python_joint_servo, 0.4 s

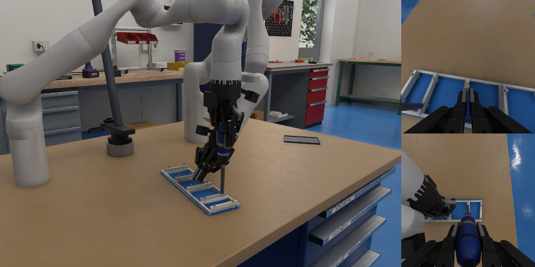R joints 66 57 72 70 -53 87 -106, 529 10 177, 0 0 -100, 97 -24 0, 31. L joints 0 50 -24 114 -67 25 -37, 440 9 49, -4 -67 -74, -100 6 0, 4. Camera 1093 -584 408, -71 65 -26, 67 74 1
right.servo_j([1.146, 0.998, 1.251, 1.217, -0.929, 1.510, -1.855])
right.gripper.move(0.031)
left.servo_j([-0.003, 0.870, -0.417, 1.983, -1.177, 0.437, -0.646])
left.gripper.move(0.004)

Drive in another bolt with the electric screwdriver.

right.servo_j([1.150, 0.996, 1.252, 1.221, -0.926, 1.508, -1.856])
right.gripper.move(0.000)
left.servo_j([-0.012, 0.893, -0.427, 1.983, -1.193, 0.420, -0.615])
left.gripper.move(0.007)
